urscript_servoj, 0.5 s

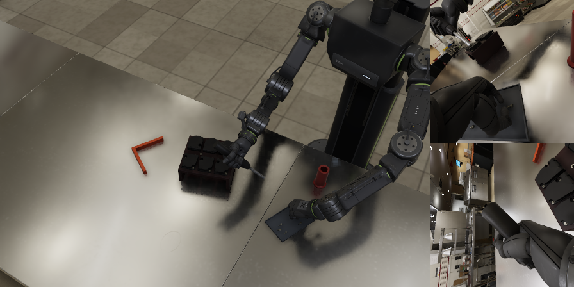R joints 37 3 -24 78 -1 -32 150, 733 -46 225, 73 64 25, 62 -45 -64, 0, tips 30 55 86, 17 30 60, 5 28 59, -7 25 56, -18 25 53. L joints 69 27 -88 44 122 -61 -72, 602 163 13, -12 -3 -99, -25 97 0, 3, tips 15 -28 90, 15 -51 92, 5 -37 62, -8 -34 55, -18 -32 50. Torso joints 690. Base. Camera 1361 515 1326, -45 -46 -76, -71 71 0
servoj([0.6477, 0.0538, -0.4182, 1.3565, -0.0155, -0.5667, 2.6184]) # right
rq_move(255) # right
set_thumb([0.030, 0.055, 0.086]) # right
set_index([0.017, 0.030, 0.060]) # right
set_middle([0.005, 0.028, 0.059]) # right
set_ring([-0.007, 0.025, 0.056]) # right
set_little([-0.018, 0.025, 0.053]) # right
servoj([1.2026, 0.4688, -1.5389, 0.7720, 2.1229, -1.0620, -1.2509]) # left
rq_move(245) # left
set_thumb([0.015, -0.028, 0.090]) # left
set_index([0.015, -0.051, 0.092]) # left
set_middle([0.005, -0.037, 0.062]) # left
set_ring([-0.008, -0.034, 0.055]) # left
set_little([-0.018, -0.032, 0.050]) # left
set_torso([0.690])
set_base([0.000, 0.000, 0.0000])

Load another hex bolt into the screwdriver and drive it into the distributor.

servoj([0.6497, 0.0544, -0.4195, 1.3587, -0.0133, -0.5749, 2.6172]) # right
set_thumb([0.028, 0.058, 0.084]) # right
set_index([0.018, 0.037, 0.047]) # right
set_middle([0.004, 0.037, 0.047]) # right
set_ring([-0.009, 0.037, 0.044]) # right
set_little([-0.018, 0.034, 0.037]) # right
servoj([1.1743, 0.4837, -1.5356, 0.8011, 2.1133, -1.0279, -1.2430]) # left
rq_move(247) # left
set_index([0.015, -0.050, 0.091]) # left
set_little([-0.017, -0.032, 0.049]) # left
set_base([0.000, 0.000, -0.0002])
